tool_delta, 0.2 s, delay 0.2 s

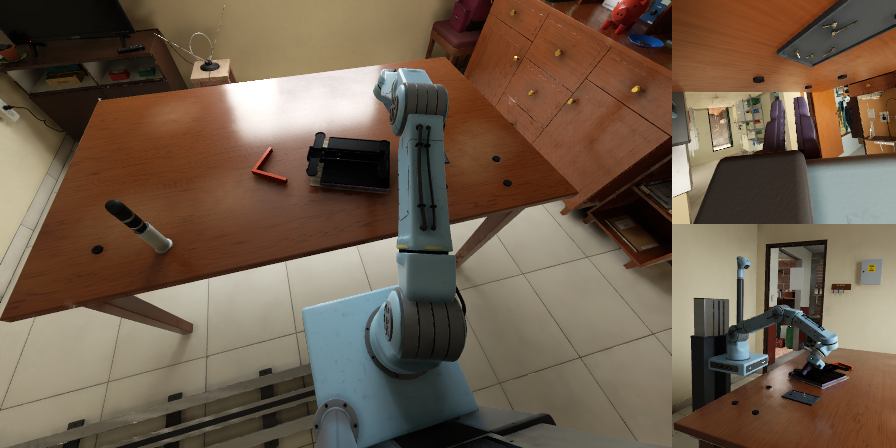R 279 565 705, 59 72 -35, 51 0 86, 11. Base. Camera 659, 0 84 54, 100 0 0

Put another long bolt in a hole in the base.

R518512540491480492500
